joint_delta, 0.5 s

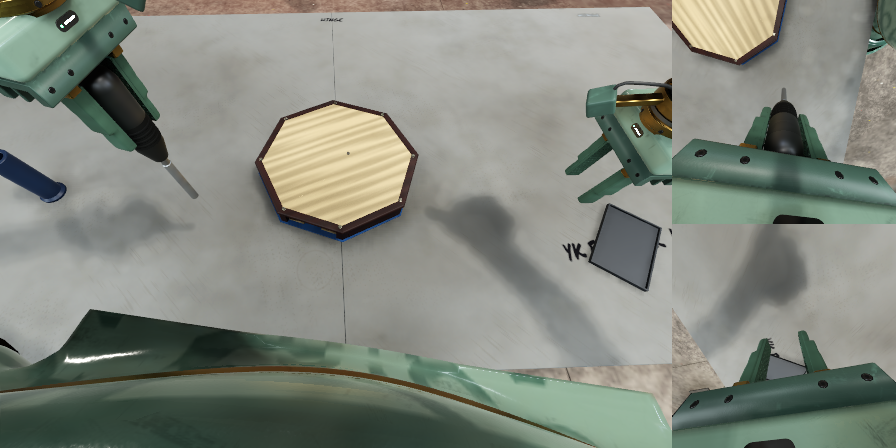R joints 123 66 -117 115 123 -95 155, 455 -330 141, -1 0 -100, 99 17 0, 40. L joints 129 65 -94 133 -109 120 -71, 366 260 266, -1 0 -100, -99 15 1, 36. Torso joints 243. Base. Camera 168 9 495, 43 6 -90, 14 -99 0

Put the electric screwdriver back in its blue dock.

R501495500502501499506500 L501506498499498501492478 B492543526
